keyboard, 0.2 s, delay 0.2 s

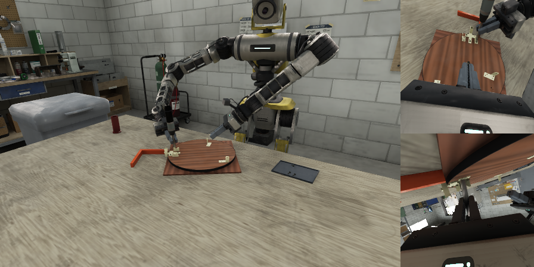R -133 411 958, 40 36 -85, 92 -9 39, 10. L 40 378 919, -78 62 4, 5 1 100, 2. Base. Camera 481, -1 37 93, 100 4 0

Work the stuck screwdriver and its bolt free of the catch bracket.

R> q7 x5 L> x2
